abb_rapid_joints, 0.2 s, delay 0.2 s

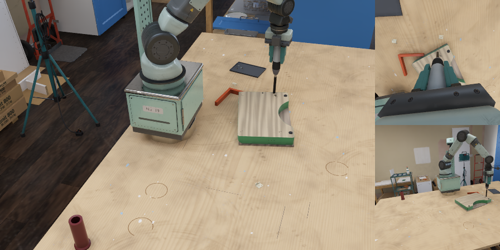R joints -31 37 16 106 -14 38 149, 348 302 961, 1 3 -100, 100 -8 0, 32. Camera 557 -1236 1749, -30 76 -58, 94 34 -5
MoveAbsJ [-31.2,36.9,16.0,105.7,-13.9,38.1,149.1], vmax, fine, tool0;
g_MoveTo 32.1;

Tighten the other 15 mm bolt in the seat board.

MoveAbsJ [-31.2,37.0,15.9,105.9,-14.0,37.8,149.2], vmax, fine, tool0;
g_MoveTo 0.0;
